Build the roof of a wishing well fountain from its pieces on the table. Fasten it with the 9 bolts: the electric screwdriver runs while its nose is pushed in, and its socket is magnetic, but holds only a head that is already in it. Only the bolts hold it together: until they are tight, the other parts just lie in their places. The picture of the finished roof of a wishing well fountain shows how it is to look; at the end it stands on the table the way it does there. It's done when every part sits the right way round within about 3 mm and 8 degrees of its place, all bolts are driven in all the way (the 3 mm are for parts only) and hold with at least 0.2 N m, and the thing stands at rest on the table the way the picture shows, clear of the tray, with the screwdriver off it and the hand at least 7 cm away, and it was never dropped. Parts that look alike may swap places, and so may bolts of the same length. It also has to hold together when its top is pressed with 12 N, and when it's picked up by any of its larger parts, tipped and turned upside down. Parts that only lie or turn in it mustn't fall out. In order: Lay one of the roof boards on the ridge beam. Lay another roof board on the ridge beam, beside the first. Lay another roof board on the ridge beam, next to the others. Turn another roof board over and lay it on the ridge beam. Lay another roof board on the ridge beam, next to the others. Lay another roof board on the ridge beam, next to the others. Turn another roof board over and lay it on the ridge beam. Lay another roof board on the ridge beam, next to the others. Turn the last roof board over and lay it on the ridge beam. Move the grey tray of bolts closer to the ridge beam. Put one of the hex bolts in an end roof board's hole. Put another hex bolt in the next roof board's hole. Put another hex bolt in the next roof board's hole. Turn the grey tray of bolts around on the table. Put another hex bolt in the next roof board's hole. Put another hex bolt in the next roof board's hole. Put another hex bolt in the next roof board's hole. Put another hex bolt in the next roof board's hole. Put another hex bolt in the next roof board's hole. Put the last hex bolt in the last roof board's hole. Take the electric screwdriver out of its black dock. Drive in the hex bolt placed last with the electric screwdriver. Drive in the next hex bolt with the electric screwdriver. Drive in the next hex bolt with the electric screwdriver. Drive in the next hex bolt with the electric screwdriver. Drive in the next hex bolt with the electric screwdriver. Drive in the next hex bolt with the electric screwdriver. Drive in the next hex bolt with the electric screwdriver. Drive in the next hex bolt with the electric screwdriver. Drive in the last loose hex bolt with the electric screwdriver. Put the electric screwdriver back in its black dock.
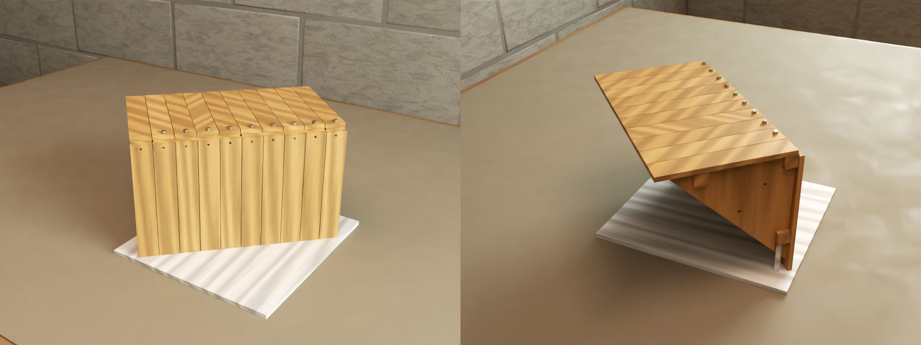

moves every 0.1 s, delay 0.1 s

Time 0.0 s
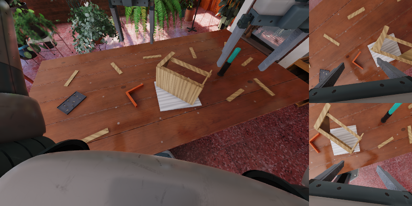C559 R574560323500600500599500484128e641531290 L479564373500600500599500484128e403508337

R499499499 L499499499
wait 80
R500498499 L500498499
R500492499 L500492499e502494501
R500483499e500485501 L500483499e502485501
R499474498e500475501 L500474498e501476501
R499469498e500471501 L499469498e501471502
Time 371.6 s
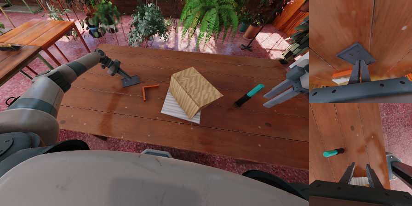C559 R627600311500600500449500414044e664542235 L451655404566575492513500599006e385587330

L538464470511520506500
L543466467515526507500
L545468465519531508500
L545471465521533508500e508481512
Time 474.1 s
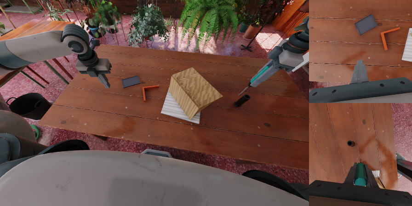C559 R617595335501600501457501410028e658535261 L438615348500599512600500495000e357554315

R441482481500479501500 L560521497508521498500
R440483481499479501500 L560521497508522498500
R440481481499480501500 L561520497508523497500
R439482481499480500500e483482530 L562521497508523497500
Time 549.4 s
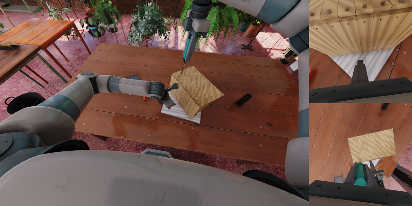C559 R543582367500600501510501401028e610531317 L530653342544587523546499411000e417596338

R564496486 L443469502497490505500
R566498487 L440470503496489506500
R566500487 L439471502496487506500e459470495
R565500487 L438472503495486506500
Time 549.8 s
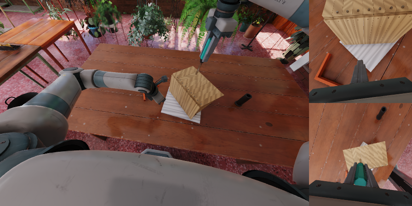C559 R564581363500600501510501401028e625531307 L511643344538589525556499417000e402588338

R564500487 L438473503495486506500
R564500487 L438473503494485507500
R564501487e530505466 L437474502494485507500
R565504486 L437474501493484506500
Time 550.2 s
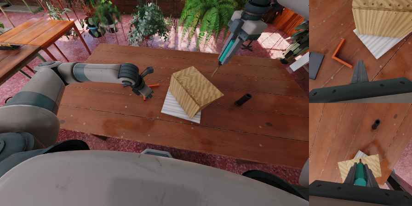C559 R589582358500600501510501401028e641534291 L488633346526593525570499429000e385576334

R565507486 L437474501493484506500
R564510486 L437474501493484506500
R563513487 L437474501493484506500
R562517487 L437475500492483505500
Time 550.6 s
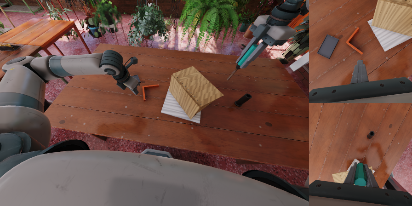C559 R611585354500600500510500401028e650538279 L467624347515597521582500443000e371567326

R560520487 L437476500492483504500
R559523487 L437477500492484504500
R556525488 L436477501493485504500
R552527489e510509478 L436477501492486503500
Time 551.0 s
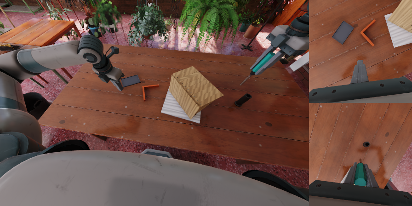C559 R629591350500600500510500401028e655542270 L448617347508598515591499458000e360561317

R546527490 L436476501493486503500e471481464
R539525491e506508486 L438476500493487502500
R529522493 L440477499494488502500
R519519496 L443477500494489502500
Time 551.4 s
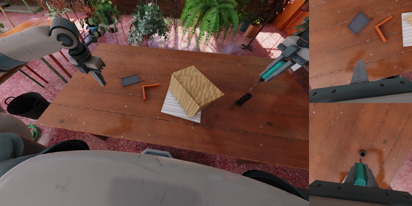C559 R648601346500600500510500401028e658545262 L424607348502600507597499475000e347551301

R510515497 L448481500495491502500
L456483501496493501500
L464486500498495501500
R500499499 L472489500499496501500
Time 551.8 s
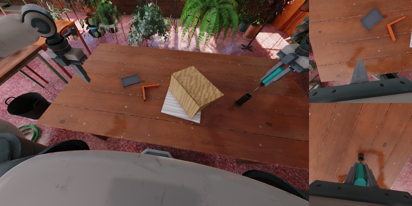C559 R651607346500600500510500401028e659547261 L407601349501600501599499486000e343550292

L481492499
hold
L496498499
hold
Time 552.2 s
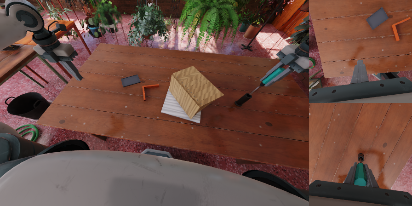C559 R652607346500600500510500401028e659547261 L401599349500600501599500488000e342549290

hold
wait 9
R500505498
R501514498
R501524497
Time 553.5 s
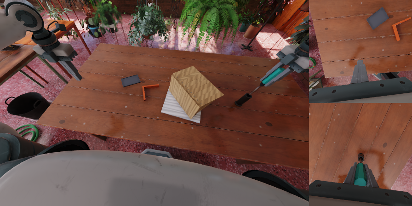C559 R652608346500600500510500401028e659548261 L401599349500600501599500488000e342549290

R501531498
R500535498
R500536499
R500533498
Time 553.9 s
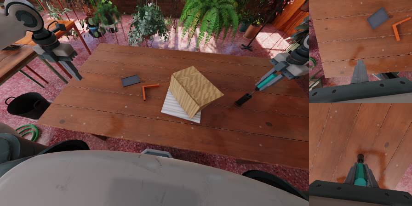C559 R652619345500600500510500401028e659552260 L401599349500600501599500488000e342549290

R499529498
R499523499
R499517499
R500509499
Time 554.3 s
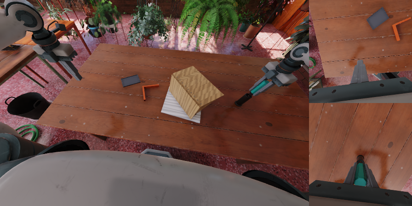C559 R652628345500600500510500401028e659554260 L401599349500600501599500488000e342549290

hold
hold
hold
hold
hold
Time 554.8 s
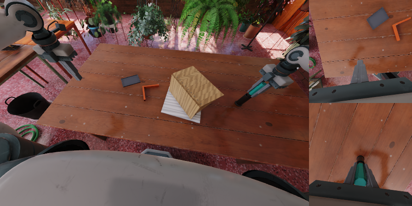C559 R652631345500600500510500401028e659555260 L401599349500600501599500488000e342549290

hold
R500500499
R499501499
R499502499
R499502499
R500502499
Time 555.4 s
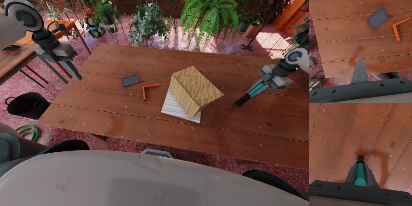C559 R652632345500600500510500401028e659556260 L401599349500600501599500488000e342549290

R500502499
R500502499
R501503500
R501503500
